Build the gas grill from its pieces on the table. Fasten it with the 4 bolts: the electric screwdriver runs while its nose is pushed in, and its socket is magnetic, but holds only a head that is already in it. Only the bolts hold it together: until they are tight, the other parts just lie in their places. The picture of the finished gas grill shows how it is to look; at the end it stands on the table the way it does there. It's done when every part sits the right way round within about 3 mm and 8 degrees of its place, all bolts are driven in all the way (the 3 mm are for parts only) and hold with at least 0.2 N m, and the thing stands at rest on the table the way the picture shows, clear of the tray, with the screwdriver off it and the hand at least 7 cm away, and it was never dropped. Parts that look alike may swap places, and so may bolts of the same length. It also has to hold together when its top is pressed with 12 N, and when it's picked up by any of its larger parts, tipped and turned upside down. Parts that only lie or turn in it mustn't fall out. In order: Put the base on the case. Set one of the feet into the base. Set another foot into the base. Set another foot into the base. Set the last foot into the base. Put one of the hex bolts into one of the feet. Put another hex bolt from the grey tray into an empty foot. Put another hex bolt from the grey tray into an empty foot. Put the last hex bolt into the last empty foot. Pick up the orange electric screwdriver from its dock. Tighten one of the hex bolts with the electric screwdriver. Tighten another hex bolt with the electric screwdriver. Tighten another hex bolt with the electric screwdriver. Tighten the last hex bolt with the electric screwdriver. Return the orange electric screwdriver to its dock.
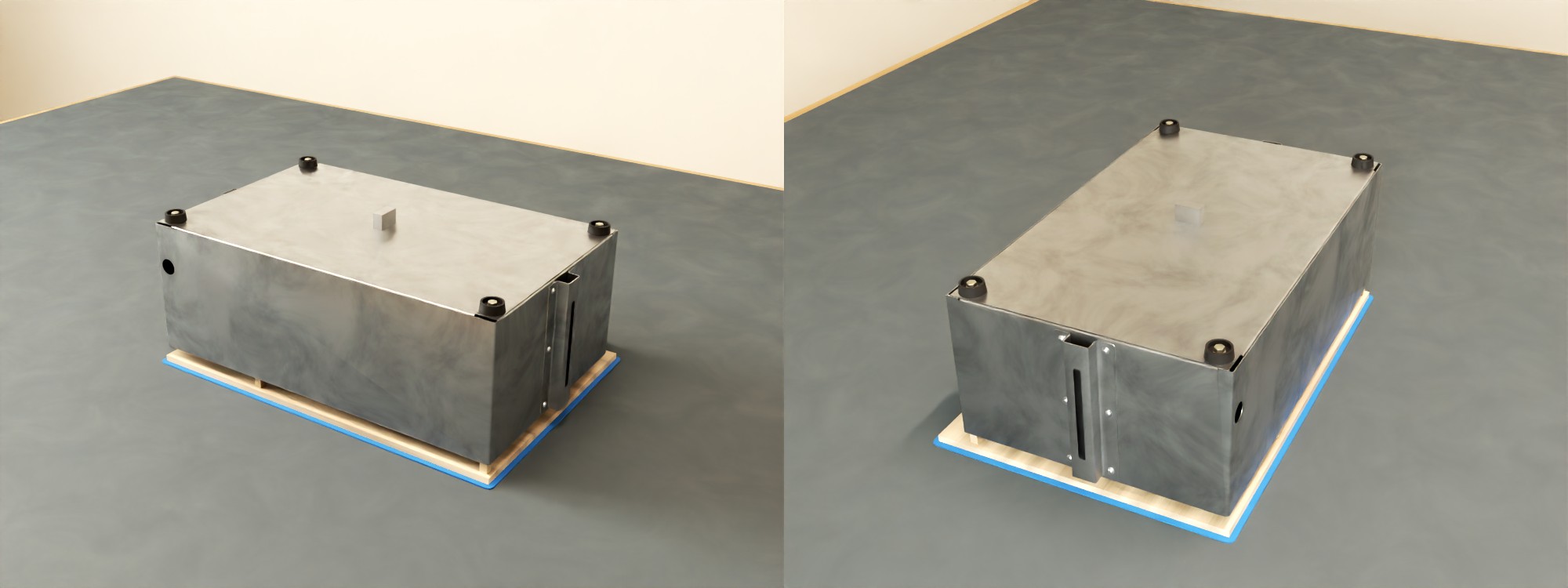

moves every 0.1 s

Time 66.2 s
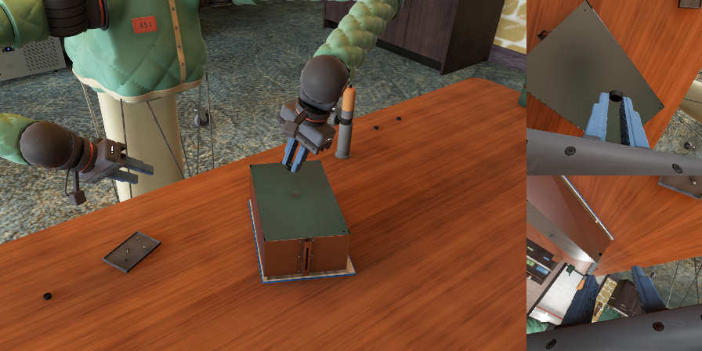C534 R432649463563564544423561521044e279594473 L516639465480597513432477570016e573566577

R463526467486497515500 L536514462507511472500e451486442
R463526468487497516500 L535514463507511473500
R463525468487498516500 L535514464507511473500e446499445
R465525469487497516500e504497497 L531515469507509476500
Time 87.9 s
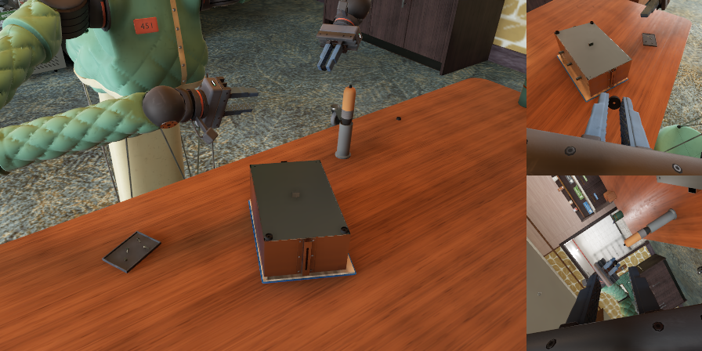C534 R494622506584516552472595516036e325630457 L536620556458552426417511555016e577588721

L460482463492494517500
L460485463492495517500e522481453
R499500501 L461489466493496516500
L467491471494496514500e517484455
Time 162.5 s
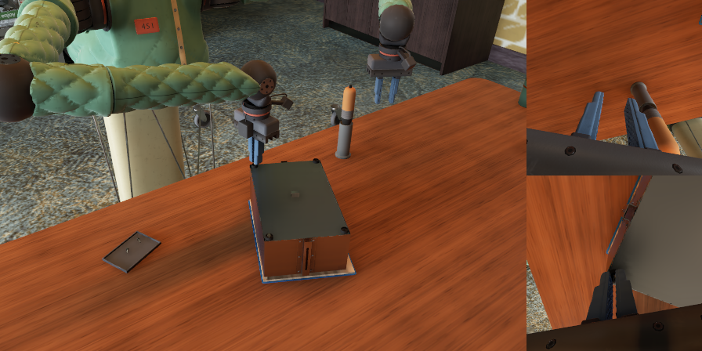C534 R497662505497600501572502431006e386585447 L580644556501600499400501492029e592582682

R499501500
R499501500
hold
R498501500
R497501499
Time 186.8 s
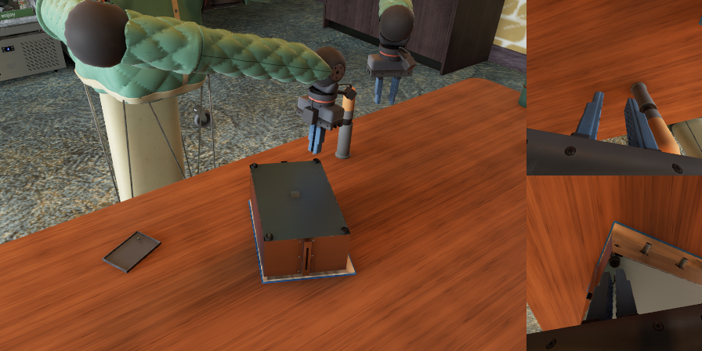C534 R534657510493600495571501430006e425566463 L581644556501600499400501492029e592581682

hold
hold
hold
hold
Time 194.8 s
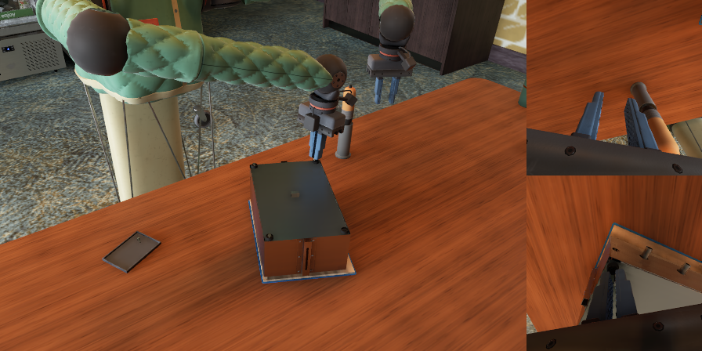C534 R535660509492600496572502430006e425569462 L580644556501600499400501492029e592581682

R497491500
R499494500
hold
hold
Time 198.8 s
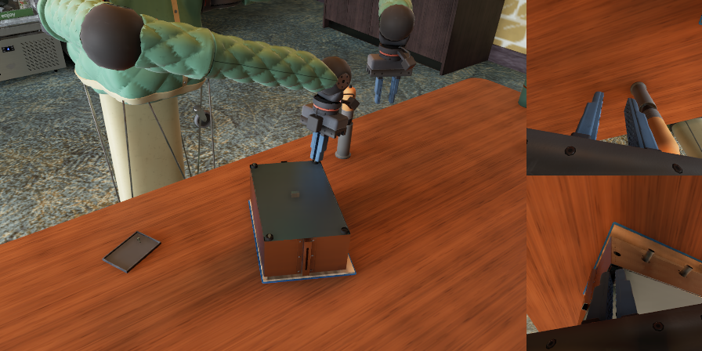C534 R536663510488599490572502431006e431567466 L580644556501600499400501492029e592581682

R500500501492500507500
R500500502493500507500
R500500502495500505500
R500500501497500503500
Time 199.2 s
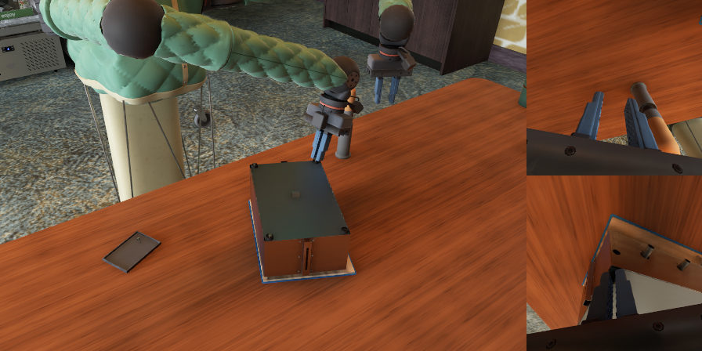C534 R536663511477595479572502431006e439565472 L581644556501600499400501492029e592581682

hold
hold
R499499500
hold
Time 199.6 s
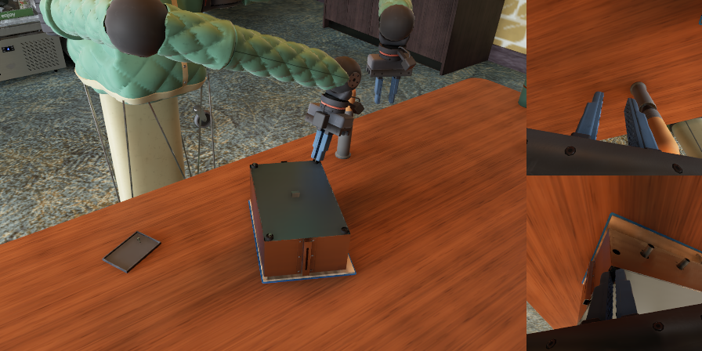C534 R536663511476594478572502431006e440564473 L580644556501600499400501492029e592581682

hold
R499499501
hold
hold
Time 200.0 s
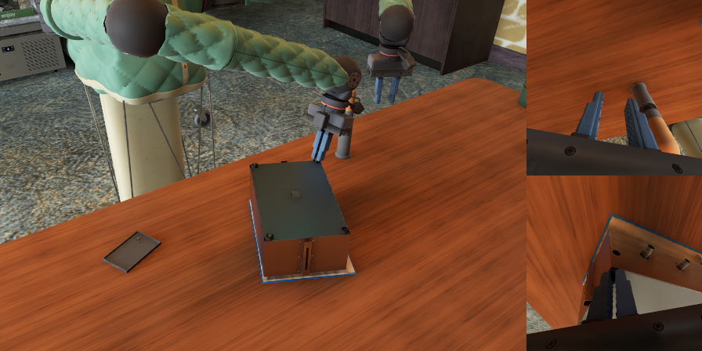C534 R536664511476595478572502431006e440564473 L581644556501600499400501492029e592581682

R498498500
hold
hold
hold
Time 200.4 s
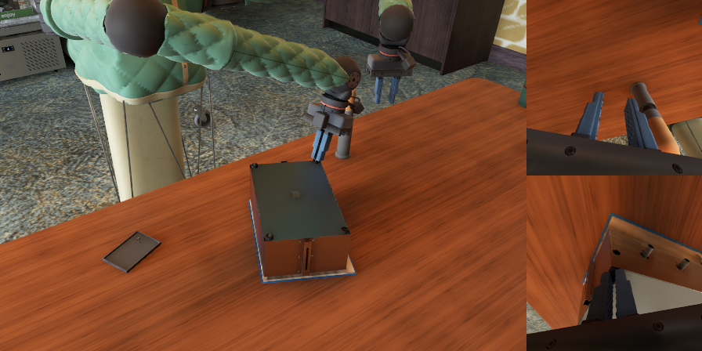C534 R536664511476595478572502431006e440564472 L580644556501600499400501492029e592581682

hold
hold
hold
hold
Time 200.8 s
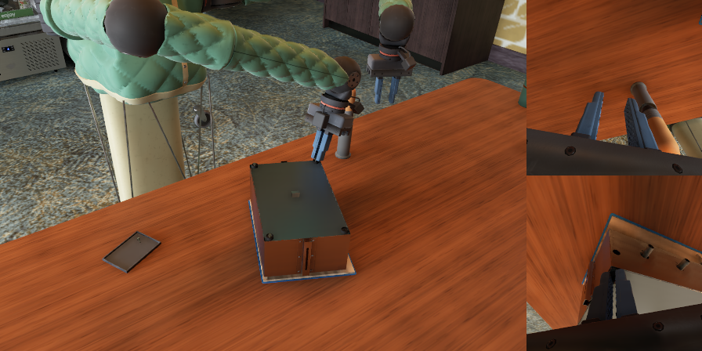C534 R536664511476595478572502431006e440564472 L580644556501600499400501492029e592581682

hold
hold
hold
hold
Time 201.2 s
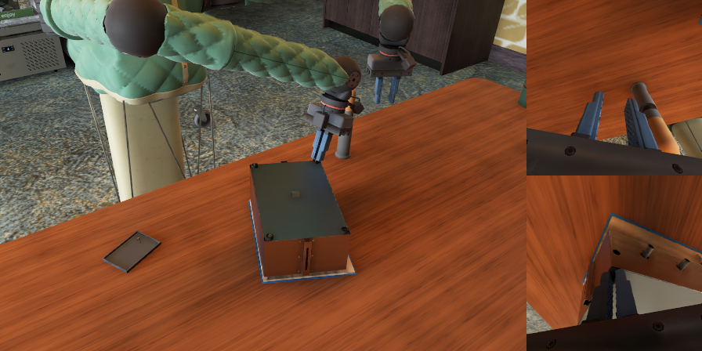C534 R536664511476595478572502431006e440564472 L580644556501600499400501492029e592581682

hold
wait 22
R499499500500500500509
hold
hold
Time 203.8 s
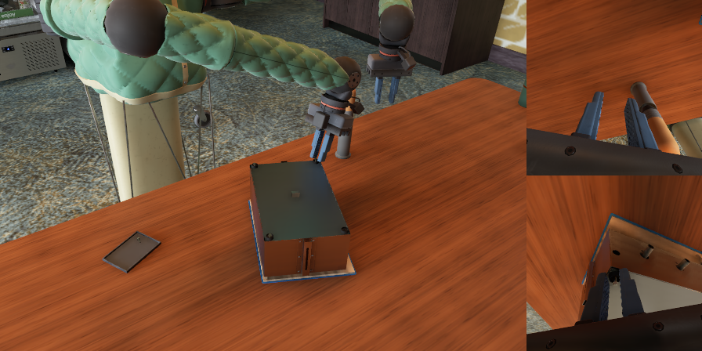C534 R536664511476595478572502431015e440564472 L580644556501600499400501492029e592581682

hold
R498497501
R499496501
R497490500499502499500
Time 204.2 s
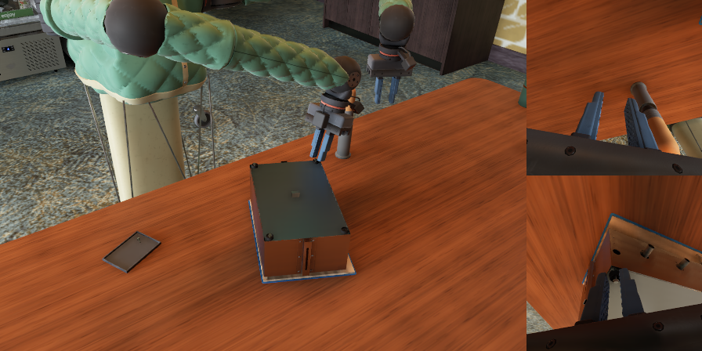C534 R536663511476595478572502431015e440564473 L580644556501600499400501492029e592581682

R493482498497505498500
R484477494495509496519
R473476490492514494500e483478494
R463478486489519491500
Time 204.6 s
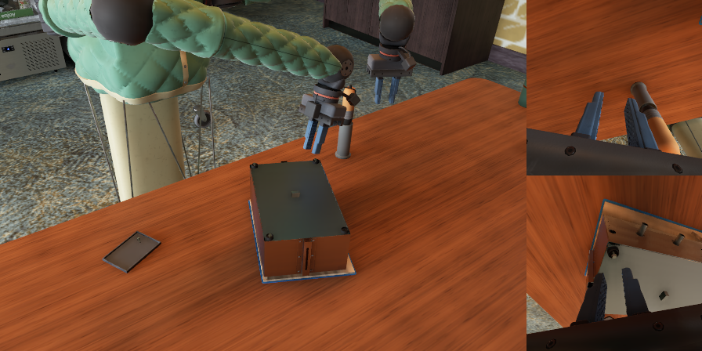C534 R530655508478594474562493422032e433556470 L581644556501600499400501492029e592581682

R456482482488522490500
R452488479488522489500
R451494478489522488500
R451500479489522488500
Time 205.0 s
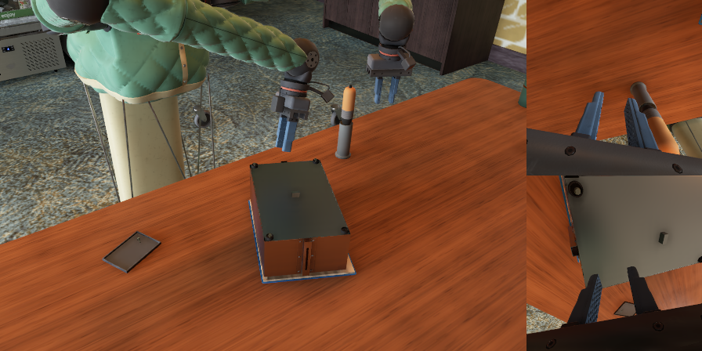C534 R513650500483592465536473411034e417546464 L580644556501600499400501492029e592581682

R450504477489522487500e464494488
R450505478489521486500
R448504478490522486500
R449505480491521486500
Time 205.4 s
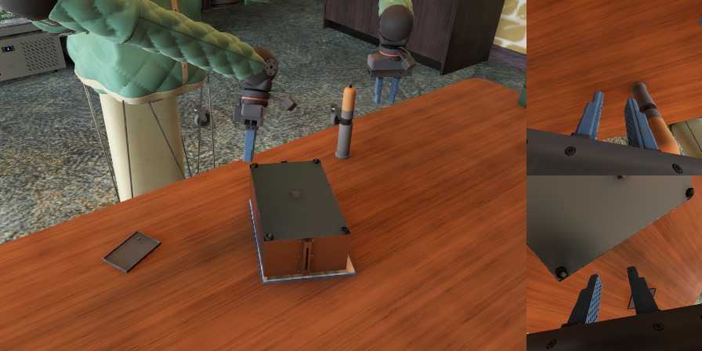C534 R489651488489588455495454411034e398544458 L580644556501600499400501492029e592581682

R450507481490520485500e461506488
R452509481491520484500
R452510480491520483500e458514489
R450513479491520483500
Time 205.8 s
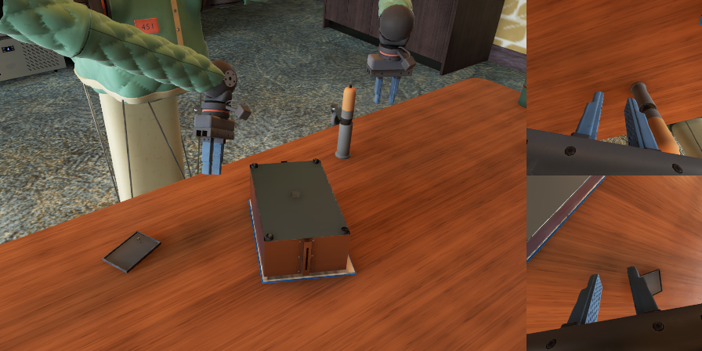C534 R467655479494584445457449426034e378547453 L580644556501600499400501492029e592581682

R452514480492518483500
R450516478492519481500e447527491
R450516477492518480500
R452515479493517481500e444530498
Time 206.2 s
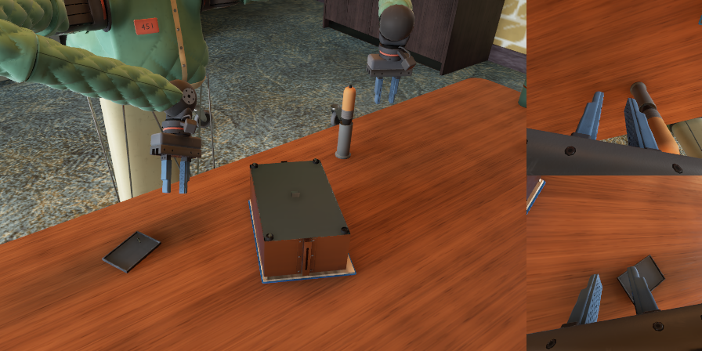C534 R449661471500578438430456444034e354557449 L580644556501600499400501492029e592581682

R454517482493517481500
R456520482493517479500e445535503
R459525482494516479500
R465529485495515480500e452544508
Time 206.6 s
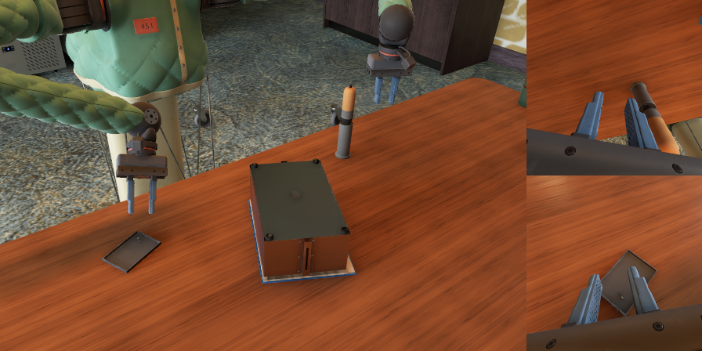C534 R427671461506571429407479471034e329572450 L580644556501600499400501492029e592581682

R473532490496513483500e461551508
R483527494496509487500
R491518497497505492500e488527504
R496512499499502496500 Le501501494
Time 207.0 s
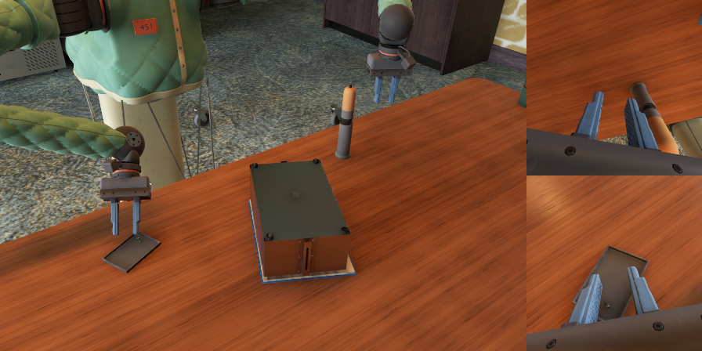C534 R419683458509566425401497486034e317588453 L580644556501600499400501492029e592582682

Re498509501
Le502495494
R498500501e502502499
hold
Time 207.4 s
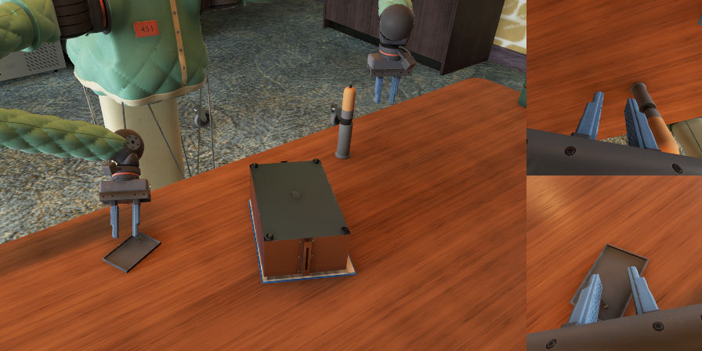C534 R419684458509565425401498486034e316590453 L580644556501600499400501492029e592581682

hold
hold
hold
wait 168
L498498500
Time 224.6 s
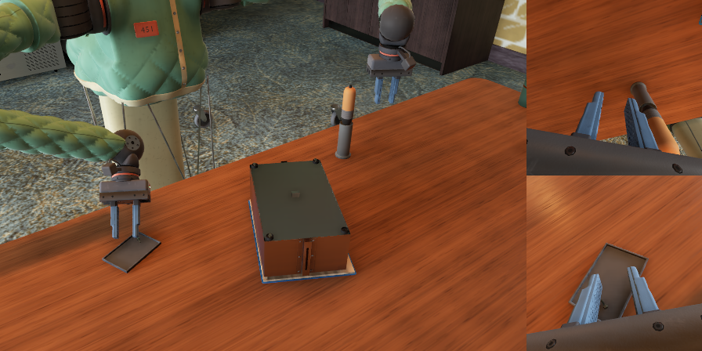C534 R419684458509566425401498486034e315590453 L580644556501600499400501492029e592582682

R499497500e501503500 L494497498499502499500
R499495500e497505501 L488495495498505499506
R499489498502500500500 L476494489497511498500e503497486
R499483496505500500500 L465492483495515496500
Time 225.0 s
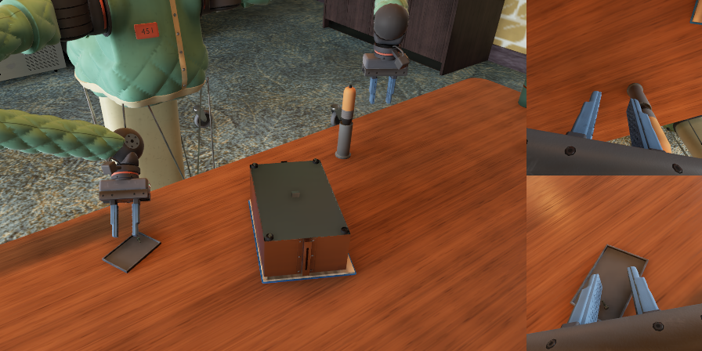C534 R419682458509566426401498486034e313591454 L575643553502600496400502500035e593582680

R497474492510500501500 L456493478494519495500
R495468488517500502500 L453495474494520495500
R496462484523500503500 L453495473495521494500e505493462
R497460481527500503500 L454496475495521493500
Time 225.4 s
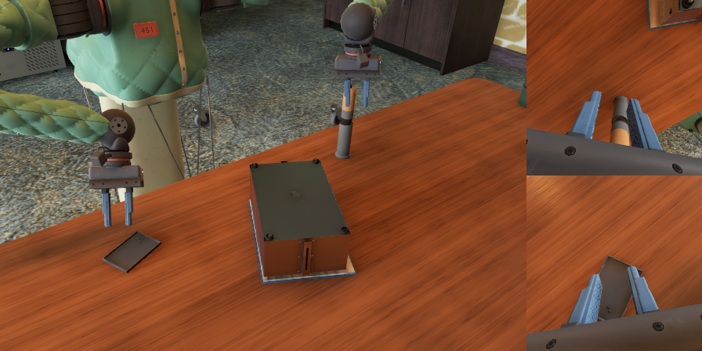C534 R418672454507579439401498486034e301582460 L559642544507599488404510525035e595579669

R498458478529500503500e482476512 L455498476495522493500
R497458477529500503500 L455500476495521493500
R498461480528500502500 L454501477495520492500e501494454
R497464485526501502500 L450501477495521491500
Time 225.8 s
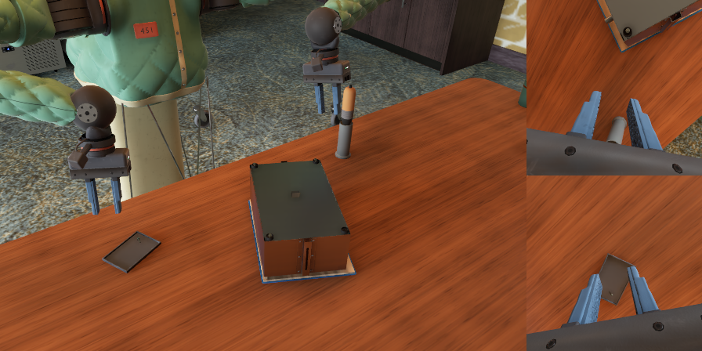C534 R417653443503598481401500485034e294574464 L538642533513596477420524555035e596577652

R498471489519500502500 L448500477496521491500
R498481493513500501500 L448502476496521490500e493494441
R499490497 L451502476496519490500
R499495500502500501500 L451503477497520489500
